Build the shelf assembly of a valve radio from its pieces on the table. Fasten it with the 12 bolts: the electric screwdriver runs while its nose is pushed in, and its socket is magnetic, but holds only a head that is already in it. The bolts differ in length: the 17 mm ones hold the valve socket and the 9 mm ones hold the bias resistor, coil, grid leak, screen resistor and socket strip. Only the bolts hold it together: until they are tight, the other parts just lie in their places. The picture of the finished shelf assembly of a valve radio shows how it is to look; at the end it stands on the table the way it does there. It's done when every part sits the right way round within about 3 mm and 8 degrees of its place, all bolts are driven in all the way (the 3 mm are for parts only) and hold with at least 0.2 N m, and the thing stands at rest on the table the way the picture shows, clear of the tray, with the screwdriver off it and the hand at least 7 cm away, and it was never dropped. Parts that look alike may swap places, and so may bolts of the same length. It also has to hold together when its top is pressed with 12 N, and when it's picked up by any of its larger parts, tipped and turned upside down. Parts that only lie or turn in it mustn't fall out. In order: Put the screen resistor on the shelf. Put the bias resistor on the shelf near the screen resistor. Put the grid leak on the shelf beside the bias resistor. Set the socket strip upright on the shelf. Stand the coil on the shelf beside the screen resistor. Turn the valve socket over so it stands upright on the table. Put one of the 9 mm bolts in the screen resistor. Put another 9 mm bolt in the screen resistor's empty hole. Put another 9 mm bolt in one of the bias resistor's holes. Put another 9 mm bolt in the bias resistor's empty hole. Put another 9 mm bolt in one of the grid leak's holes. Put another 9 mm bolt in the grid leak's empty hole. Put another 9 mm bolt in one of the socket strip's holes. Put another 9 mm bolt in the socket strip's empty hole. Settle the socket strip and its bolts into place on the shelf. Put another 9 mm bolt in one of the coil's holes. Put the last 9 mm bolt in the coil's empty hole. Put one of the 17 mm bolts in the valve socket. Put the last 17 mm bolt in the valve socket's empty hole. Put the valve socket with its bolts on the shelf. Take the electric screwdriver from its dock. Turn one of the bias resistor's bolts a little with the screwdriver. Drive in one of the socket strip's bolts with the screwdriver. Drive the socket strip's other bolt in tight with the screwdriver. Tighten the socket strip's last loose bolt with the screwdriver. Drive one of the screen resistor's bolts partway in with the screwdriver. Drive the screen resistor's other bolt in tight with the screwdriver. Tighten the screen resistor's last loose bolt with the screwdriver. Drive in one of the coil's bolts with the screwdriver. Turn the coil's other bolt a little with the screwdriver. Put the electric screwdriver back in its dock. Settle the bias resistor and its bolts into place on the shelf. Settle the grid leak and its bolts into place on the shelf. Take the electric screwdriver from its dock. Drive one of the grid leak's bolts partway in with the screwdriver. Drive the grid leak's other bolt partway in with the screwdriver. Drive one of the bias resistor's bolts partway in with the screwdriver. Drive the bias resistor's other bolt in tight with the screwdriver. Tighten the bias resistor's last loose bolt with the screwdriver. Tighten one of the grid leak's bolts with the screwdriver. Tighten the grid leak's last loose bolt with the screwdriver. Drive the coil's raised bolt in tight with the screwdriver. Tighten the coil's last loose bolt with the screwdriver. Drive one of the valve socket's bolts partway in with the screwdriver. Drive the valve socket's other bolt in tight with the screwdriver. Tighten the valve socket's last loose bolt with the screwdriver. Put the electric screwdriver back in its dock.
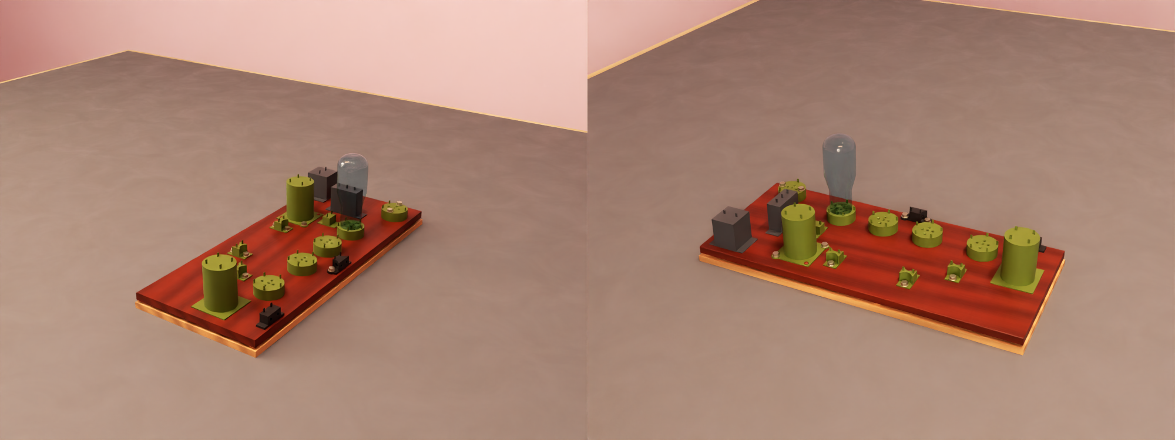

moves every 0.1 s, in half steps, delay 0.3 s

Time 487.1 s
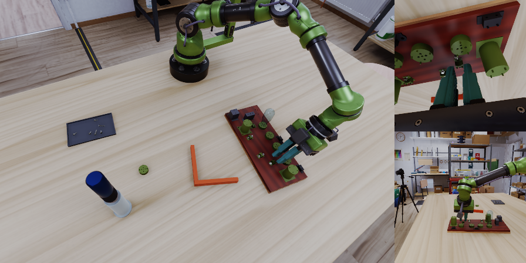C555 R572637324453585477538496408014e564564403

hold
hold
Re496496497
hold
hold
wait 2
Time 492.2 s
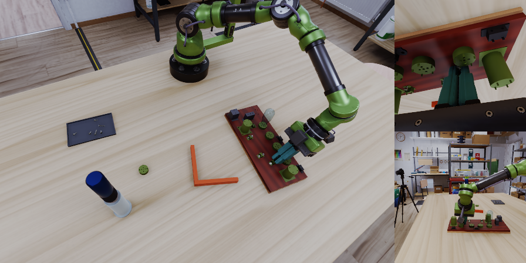C555 R572641325453584475538494408006e565566403

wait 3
R500498500
R500494500
R500490500
R500488500
R500488500
R500486500
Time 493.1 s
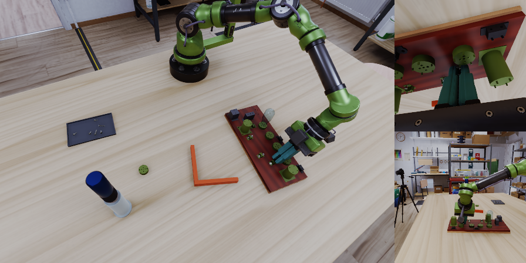C555 R572640325453584475538494408006e565566404

R500488500
hold
hold
hold
hold
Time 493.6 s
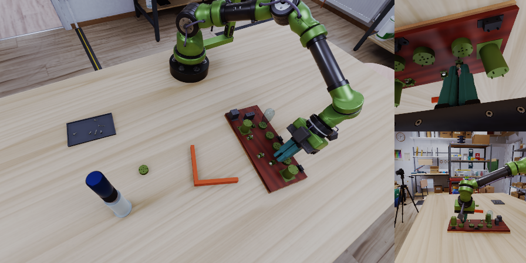C555 R572637325453584475538494408006e565564404

Re495494496
hold
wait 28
R497494499
R493484499
R481476499
